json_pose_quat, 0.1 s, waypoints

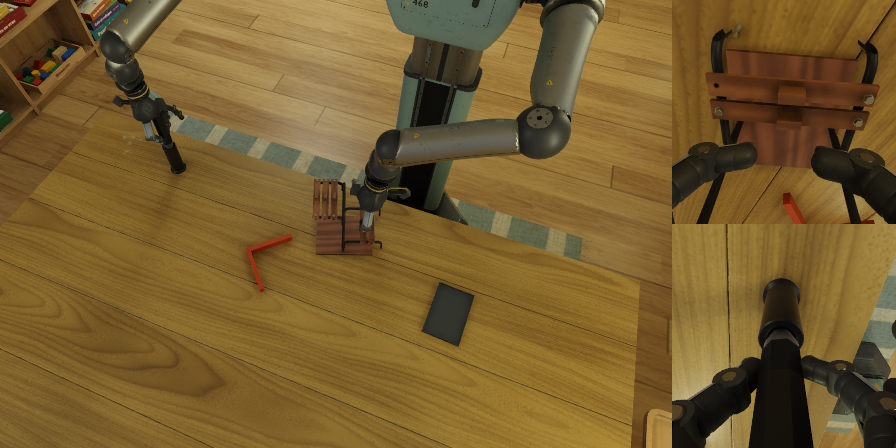R 422 -677 147, -2 13 -99, -98 -20 0, 21, tips 0 -22 144, 23 77 145, 0 17 145, -23 78 145. L 443 -63 99, 4 -17 -98, 94 35 -2, 32, tips 0 26 129, 23 -103 129, 0 -24 131, -23 -103 129. Base. Camera 1106 123 1143, -50 -20 -85, -37 93 0
{"right": {"position": [0.422, -0.677, 0.147], "rotation": [0.044, -0.773, 0.630, 0.052], "gripper": 0.021, "thumb": [0.000, -0.022, 0.144], "index": [0.023, 0.077, 0.145], "middle": [0.000, 0.017, 0.145], "ring": [-0.023, 0.078, 0.145]}, "left": {"position": [0.443, -0.063, 0.099], "rotation": [0.065, 0.567, 0.819, -0.059], "gripper": 0.032, "thumb": [0.000, 0.026, 0.129], "index": [0.023, -0.103, 0.129], "middle": [0.000, -0.024, 0.131], "ring": [-0.023, -0.103, 0.129]}, "base": [0.000, 0.000, 0.000]}

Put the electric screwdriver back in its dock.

{"right": {"position": [0.421, -0.677, 0.145], "rotation": [0.045, -0.773, 0.630, 0.051], "gripper": 0.006, "thumb": [0.000, -0.001, 0.136], "middle": [0.000, -0.012, 0.130]}, "left": {"position": [0.444, -0.063, 0.099], "rotation": [0.063, 0.567, 0.819, -0.058], "middle": [0.000, -0.023, 0.131], "ring": [-0.023, -0.102, 0.129]}}
